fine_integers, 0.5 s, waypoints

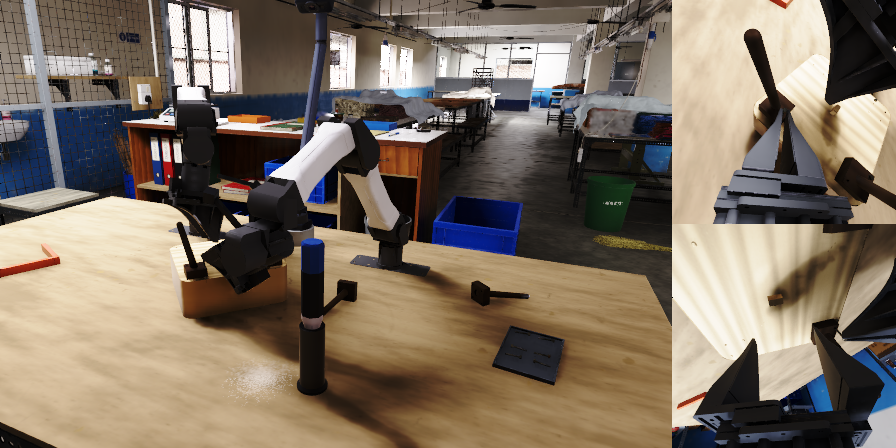R 371 -12 892, 28 2 -96, 57 80 18, 74. L 457 46 886, -15 -83 -54, -99 13 7, 6. Camera 1135 604 1220, -88 -37 -30, -39 92 2
37105,-1217,89171,8953,27271,1530,7423,45724,4574,88566,15042,-16572,7441,590

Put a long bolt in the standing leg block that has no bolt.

37105,-1221,89170,8964,27265,1541,7423,45912,4484,88241,15023,-16569,7525,0
